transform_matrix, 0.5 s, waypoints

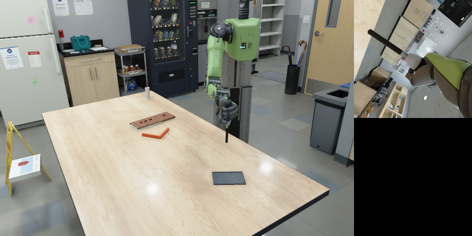R 772 -316 331, 73 -69 -4, 69 73 -3, 0, tips 35 64 102, 20 38 68, 6 37 67, -9 34 61. Base. Camera 1765 -569 778, -92 7 -40, 9 99 -4
matrix: -0.047 0.687 0.725 0.772 0.004 0.726 -0.688 -0.316 -0.999 -0.030 -0.037 0.331; gripper: 0.000; thumb: 0.035 0.064 0.102; index: 0.020 0.038 0.068; middle: 0.006 0.037 0.067; ring: -0.009 0.034 0.061
base: 0.000 0.000 0.000

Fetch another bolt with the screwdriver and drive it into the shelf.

matrix: -0.051 0.688 0.724 0.772 0.008 0.725 -0.688 -0.316 -0.999 -0.029 -0.043 0.280; thumb: 0.035 0.065 0.101; index: 0.021 0.044 0.058; middle: 0.006 0.046 0.057; ring: -0.010 0.044 0.054
base: 0.000 0.000 0.001
